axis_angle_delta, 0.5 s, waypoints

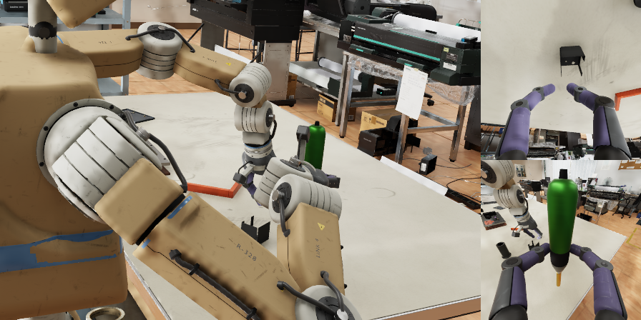R 474 -39 1048, 69 68 -25, 71 -71 1, 27, tips 0 -23 145, 0 20 146. L 575 260 863, 33 17 -93, -45 89 0, 18, tips 0 18 146, 0 -17 146. Base. Camera -187 -963 1457, 46 82 -33, 88 -46 8

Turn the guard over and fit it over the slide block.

right position: 0.0 0.0 0.1; rotation: 0.87 -0.21 0.46 0.1; gripper: 1.2; thumb: 0.0 2.7 -1.2; index: 0.0 -4.0 -2.2
left position: 0.0 0.0 -0.7; rotation: 0.08 -0.72 0.69 1.1; gripper: 1.8; thumb: 0.0 0.0 0.0; index: 0.0 -0.1 0.0
